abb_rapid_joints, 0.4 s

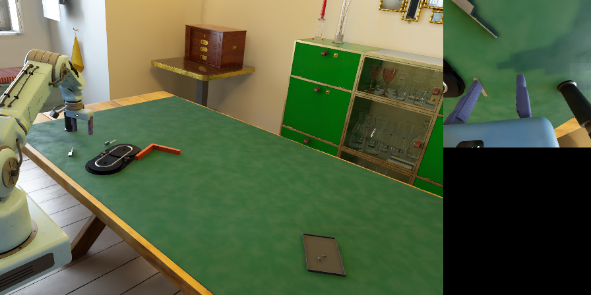R joints -46 65 9 54 -29 73 7, 508 518 65, -1 -1 -100, -44 90 0, 64. Torso joints 492. Base. Camera -90 -794 640, 69 59 -42, 68 -73 8
MoveAbsJ [-45.6,65.4,8.7,53.6,-29.4,72.9,7.4], vmax, fine, tool0;
g_MoveTo 63.6;
Set_torso [492.0];
Set_base [0.0,0.0,0.0];

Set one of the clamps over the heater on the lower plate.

MoveAbsJ [-46.4,61.2,6.8,62.8,-26.4,64.5,19.3], vmax, fine, tool0;
g_MoveTo 29.5;
